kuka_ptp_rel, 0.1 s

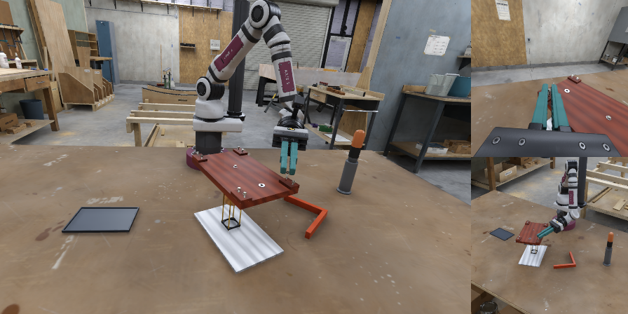R joints -41 37 122 -135 78 -41, 474 137 201, 91 -33 -24, -34 -94 -1, 6. Camera 910 -54 407, -91 16 -38, 15 99 7

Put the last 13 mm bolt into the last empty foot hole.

PTP_REL {A1 -0.08, A2 0.07, A3 0.04, A4 0.00, A5 0.09, A6 0.07}
GRIP(0.0)
